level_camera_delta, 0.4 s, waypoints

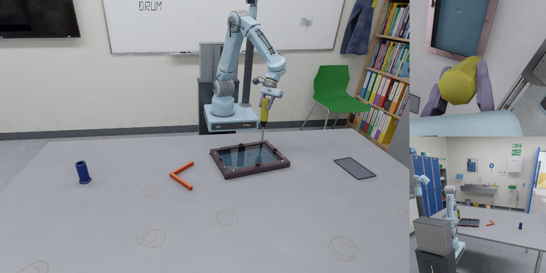R 274 431 1109, -34 86 -37, -68 4 73, 34. Base. Camera 1414, 0 48 88, 100 0 0

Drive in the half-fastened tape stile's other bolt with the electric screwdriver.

R499505501500500500490 B500499500
